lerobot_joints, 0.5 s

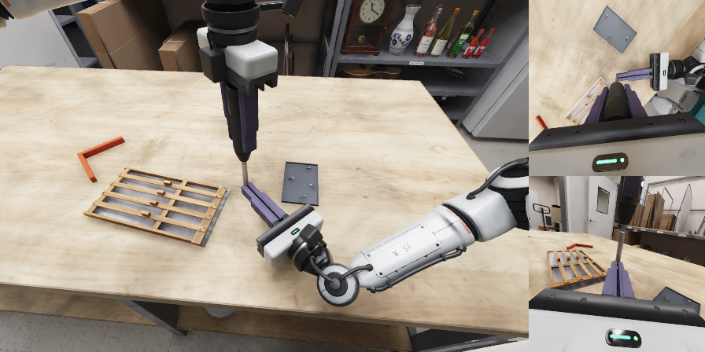R joints 67 37 -123 120 -51 -73 -62, 479 -32 86, 88 47 -4, 47 -88 0, 3. L joints 111 2 -96 67 111 -93 2, 488 -29 228, 0 0 -100, -88 -47 0, 36. Torso joints 291. Base. Camera 148 -13 499, 66 -11 -74, -16 -99 0
{"right_j1.pos": 67.0, "right_j2.pos": 36.8, "right_j3.pos": -123.5, "right_j4.pos": 119.9, "right_j5.pos": -50.7, "right_j6.pos": -73.0, "right_j7.pos": -62.4, "right_grip.pos": 2, "left_j1.pos": 110.7, "left_j2.pos": 2.2, "left_j3.pos": -96.3, "left_j4.pos": 67.2, "left_j5.pos": 111.2, "left_j6.pos": -93.1, "left_j7.pos": 2.4, "left_grip.pos": 28, "t1.pos": 291.2, "forward.pos": 0.0, "left.pos": 0.0, "turn_left.pos": 0.0}

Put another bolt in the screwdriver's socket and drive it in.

{"right_j1.pos": 67.0, "right_j2.pos": 36.9, "right_j3.pos": -123.4, "right_j4.pos": 119.9, "right_j5.pos": -50.6, "right_j6.pos": -72.9, "right_j7.pos": -62.5, "right_grip.pos": 6, "left_j1.pos": 110.7, "left_j2.pos": 2.1, "left_j3.pos": -96.3, "left_j4.pos": 67.2, "left_j5.pos": 111.2, "left_j6.pos": -93.2, "left_j7.pos": 2.4, "left_grip.pos": 21, "t1.pos": 291.3, "forward.pos": 0.0, "left.pos": 0.0, "turn_left.pos": 0.0}
